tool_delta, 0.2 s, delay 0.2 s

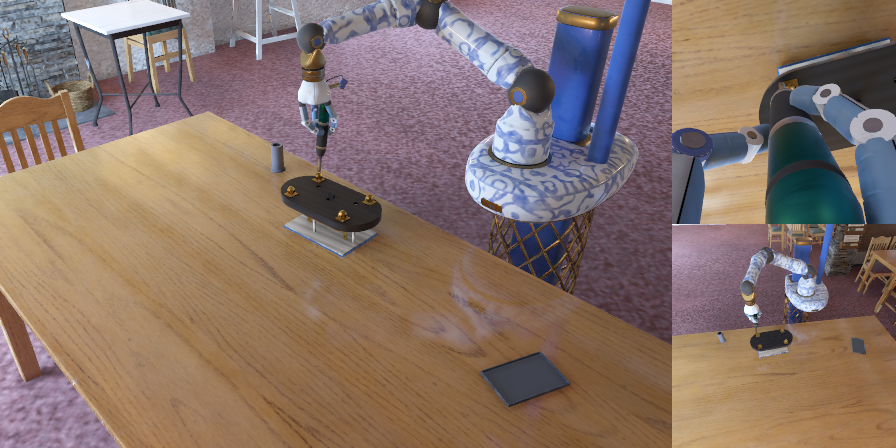R -53 688 1530, 3 100 1, 6 1 -100, 30, tips 0 -13 141, 35 -7 145, 14 15 135. Base. Camera 933, 0 54 84, 100 0 0

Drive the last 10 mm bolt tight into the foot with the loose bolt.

R500501499499500501486t500501499i496499499m501499499 B500500500
